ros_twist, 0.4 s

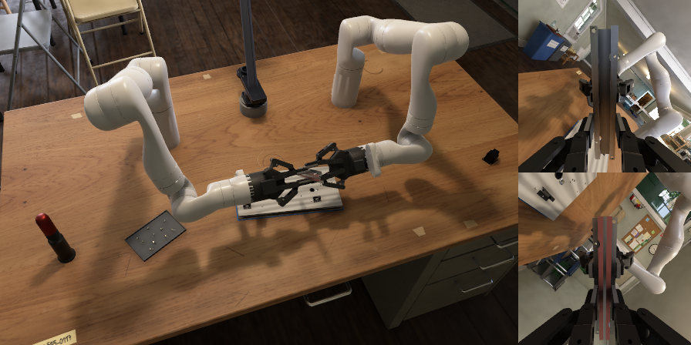R 490 -23 194, 3 100 -2, -70 4 71, 16. L 469 23 171, 0 -100 -1, -71 0 71, 29. Camera 1155 -357 1109, -60 20 -77, 31 95 0

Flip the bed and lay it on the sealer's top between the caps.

right_twist: {linear: {x: 0.000, y: 0.000, z: 0.000}, angular: {x: 0.00, y: 0.00, z: 0.00}}
right_gripper: {position: 0.009}
left_twist: {linear: {x: 0.000, y: 0.000, z: 0.000}, angular: {x: 0.00, y: 0.00, z: 0.00}}
left_gripper: {position: 0.051}
